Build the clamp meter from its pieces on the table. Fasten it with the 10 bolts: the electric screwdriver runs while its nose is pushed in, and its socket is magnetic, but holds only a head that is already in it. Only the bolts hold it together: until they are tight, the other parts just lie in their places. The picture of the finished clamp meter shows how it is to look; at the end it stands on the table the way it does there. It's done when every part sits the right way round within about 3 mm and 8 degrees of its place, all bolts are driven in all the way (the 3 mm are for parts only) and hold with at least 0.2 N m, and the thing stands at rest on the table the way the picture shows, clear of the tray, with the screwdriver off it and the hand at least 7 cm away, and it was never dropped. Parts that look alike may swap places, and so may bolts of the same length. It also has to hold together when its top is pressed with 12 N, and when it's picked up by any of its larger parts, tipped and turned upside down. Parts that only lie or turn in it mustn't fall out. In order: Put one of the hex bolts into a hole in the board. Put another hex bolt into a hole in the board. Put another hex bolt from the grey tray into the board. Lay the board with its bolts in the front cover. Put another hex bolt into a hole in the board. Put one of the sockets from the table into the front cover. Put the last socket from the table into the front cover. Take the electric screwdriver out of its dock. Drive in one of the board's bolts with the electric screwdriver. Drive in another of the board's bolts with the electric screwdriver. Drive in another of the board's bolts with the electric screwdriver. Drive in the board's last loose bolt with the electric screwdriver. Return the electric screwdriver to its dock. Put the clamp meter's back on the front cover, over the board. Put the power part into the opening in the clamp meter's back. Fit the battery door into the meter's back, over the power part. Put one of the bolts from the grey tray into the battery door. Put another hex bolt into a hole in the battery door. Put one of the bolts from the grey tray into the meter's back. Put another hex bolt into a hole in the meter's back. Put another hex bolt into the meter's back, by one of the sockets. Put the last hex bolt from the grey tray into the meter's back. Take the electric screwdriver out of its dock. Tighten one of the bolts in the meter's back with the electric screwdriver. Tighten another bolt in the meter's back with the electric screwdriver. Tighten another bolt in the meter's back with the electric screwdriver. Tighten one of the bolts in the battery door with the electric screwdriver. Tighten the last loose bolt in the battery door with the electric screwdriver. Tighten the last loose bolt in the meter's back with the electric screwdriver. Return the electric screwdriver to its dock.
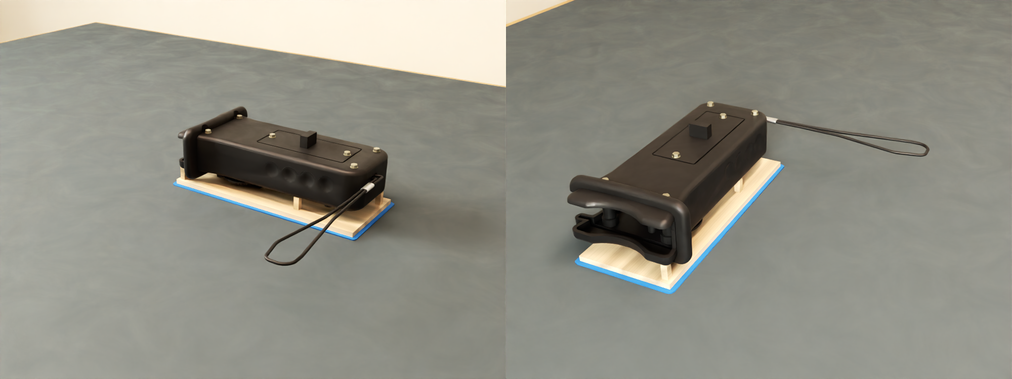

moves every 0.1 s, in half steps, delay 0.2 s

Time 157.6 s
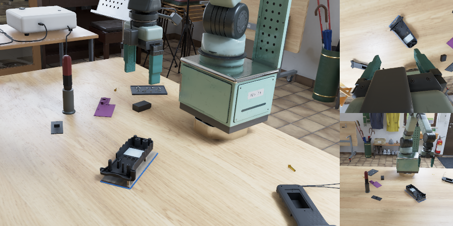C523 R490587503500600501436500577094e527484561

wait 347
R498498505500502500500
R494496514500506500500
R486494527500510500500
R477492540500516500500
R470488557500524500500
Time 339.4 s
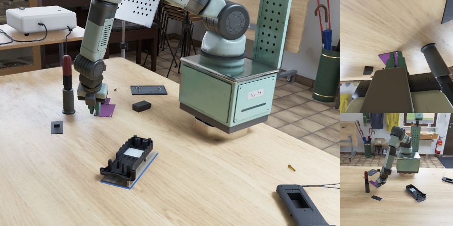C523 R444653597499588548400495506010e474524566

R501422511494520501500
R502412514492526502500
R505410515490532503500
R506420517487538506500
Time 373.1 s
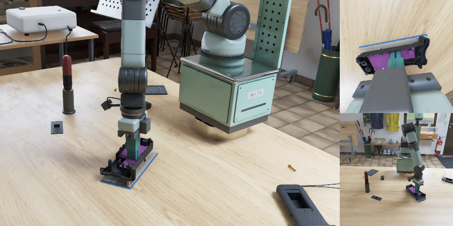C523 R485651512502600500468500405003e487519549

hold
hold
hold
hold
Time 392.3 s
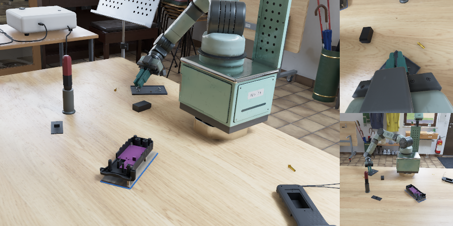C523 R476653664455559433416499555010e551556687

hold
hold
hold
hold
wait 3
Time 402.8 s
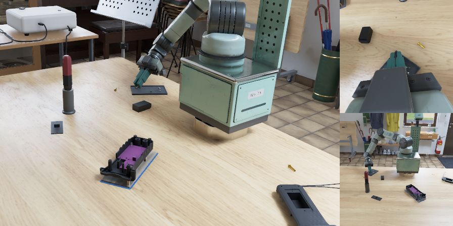C523 R475650661459561433415500552006e549552687

R477452433514474493500
R477450425516470492500
R480452417517468494500
R485456409520468495500
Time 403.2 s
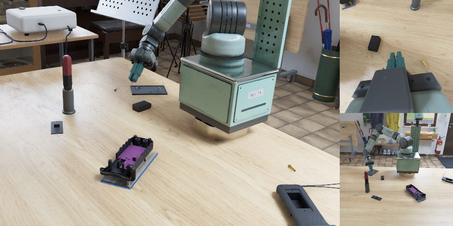C523 R470640647474570433407500536006e537536682

R488462401520466495500
R488474401521466497500
R488484397521464499500
R489496399521466499500
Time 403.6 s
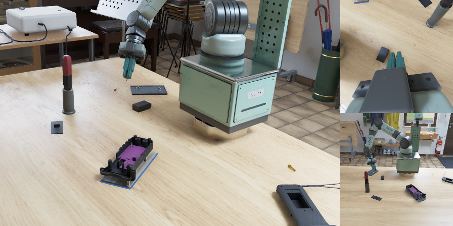C523 R467632626493580441401499511006e520521670

R490502396522466500500
R490504396521464503500
R490504396522464505500
R496502400520466506500
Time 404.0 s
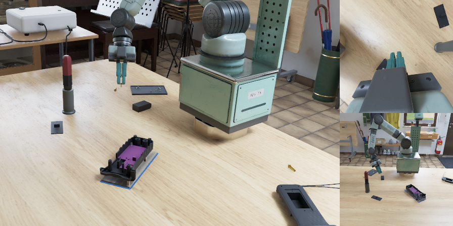C523 R464632604506589455401499484006e501512651

R502500399520466506500
R506500397521464507500
R509500398520464510500
R512498396519464511500
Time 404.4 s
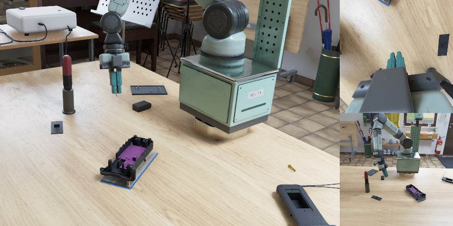C523 R464632579512596474410500456006e487506625

R514500396518466514500
R516504395518466514500
R517508392516464515500
R518510396516464515500
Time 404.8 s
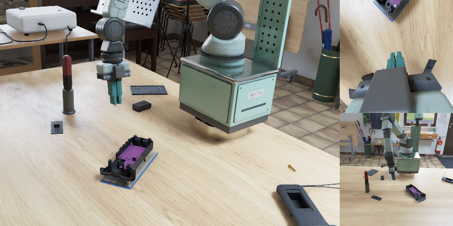C523 R467633559508599489423499437006e485501594

R520512399515466517500
R523518400513466518500
R528528402511466519500
R531536403511466519500
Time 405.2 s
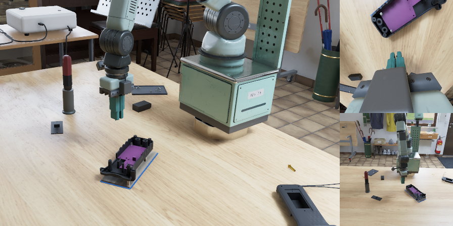C523 R472636534496600502444499417006e492503564

R530540415509470518500e570538378
R524540431505474515500
R518536449503480512500
R513528467502488508500
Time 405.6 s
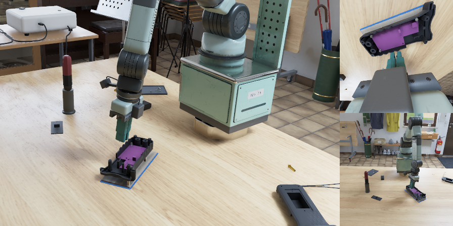C523 R477644519484599505462499408006e505510539

R509522482502494504500
R505516493501496502500
R502510499
R500504500
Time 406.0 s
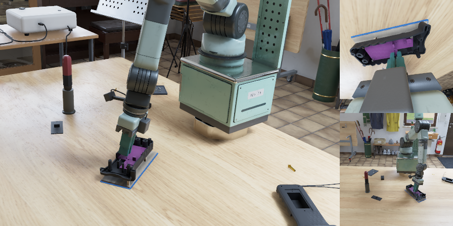C523 R479649514480598506468499405006e510515531

hold
hold
hold
hold
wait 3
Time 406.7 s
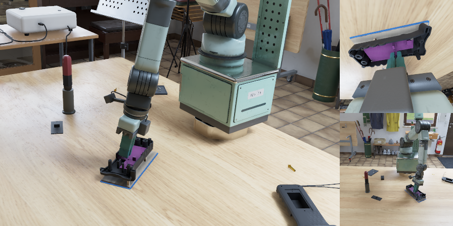C523 R479650514480598506468499405006e510516530

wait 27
R500502500
R496504502
R491506504
R491504504
hold
hold
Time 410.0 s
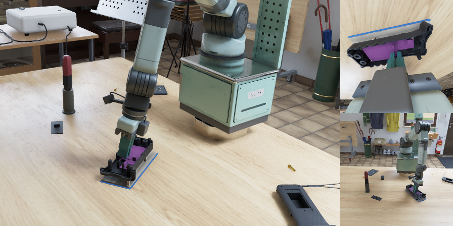C523 R478651515480598506468499405006e509517530

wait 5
R500502500
hold
hold
hold
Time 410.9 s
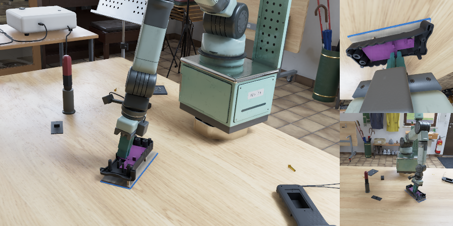C523 R478651515480598506468499405006e509517530

R500502500
hold
hold
hold
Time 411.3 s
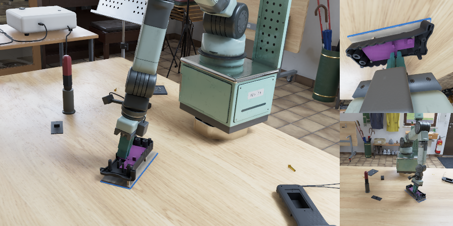C523 R478651515480598506468499405006e509517530

hold
R500502500
R499502498
hold
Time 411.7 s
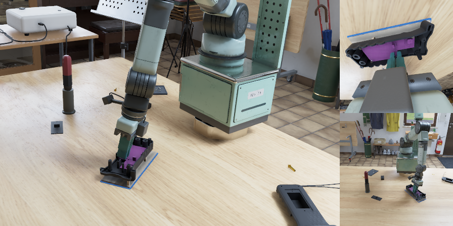C523 R478651515480598506468499405006e509517530

R500500500
hold
hold
R500502500
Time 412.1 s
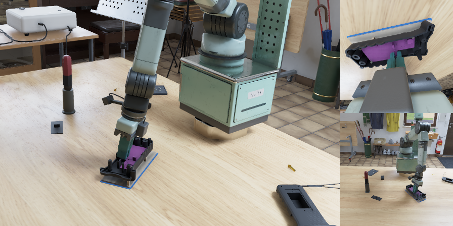C523 R478651515480598506468499405006e509517530

hold
hold
hold
hold
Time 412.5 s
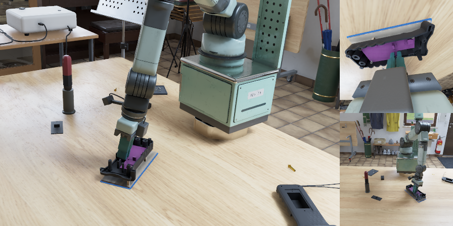C523 R478652515480598506468499405006e509517530

hold
hold
Re488500508
hold
hold
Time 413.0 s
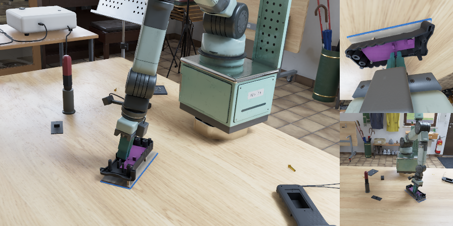C523 R478652515480598506468499405006e508517530

R500500500500500500515
R500500500500500500504
hold
hold
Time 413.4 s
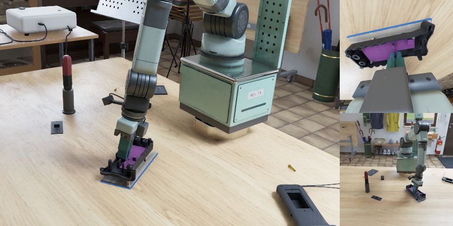C523 R478652515480598506468499405010e507517531

hold
hold
hold
hold
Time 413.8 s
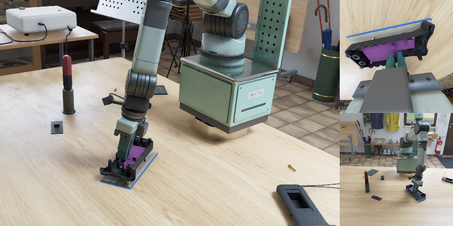C523 R478652515480598506468499405010e507517531

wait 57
R500498500
R500496500
R500492500
R497488499
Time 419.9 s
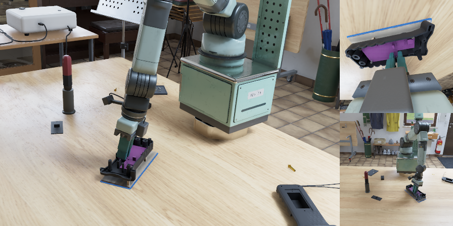C523 R478651515480598506468499405010e507517531

R498484501500502500500
R495482504499506498500
R491480509498514496500
R480478519497524495500
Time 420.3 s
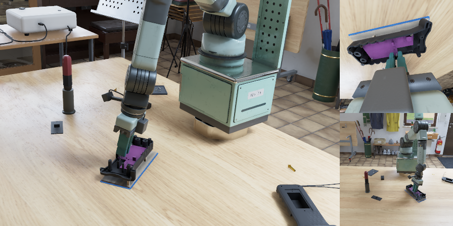C523 R477648515480598506466499406010e506514534

R471478527497534493505
R461478539495546489500
R455476549492558488500
R452476557489564487500
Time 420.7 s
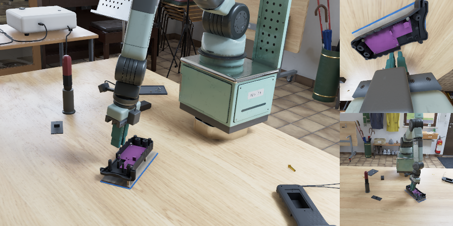C523 R471643521487599507444499417012e498511544

R453478558488564488503
R453478563487566491500
R454482562485566492500
R453488563484566494500
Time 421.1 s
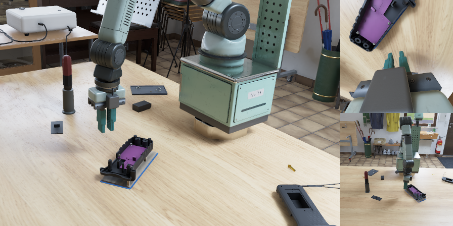C523 R461638534498600502411499454018e488508562

R452492566485568496500
R454494566484566499500
R457496572483566502505
R461498572483564502500
